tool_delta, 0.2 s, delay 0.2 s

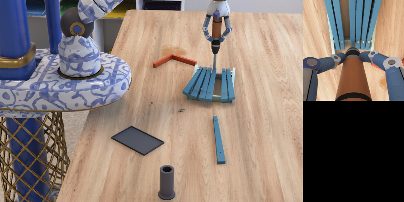R 250 727 1834, -2 100 -5, -75 2 66, 29, tips 0 -24 146, 21 9 145, -17 13 145. Base. Camera 903, 0 48 88, 100 0 0

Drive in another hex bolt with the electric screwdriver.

R500500508500500500485t500522489i473487484m524482483
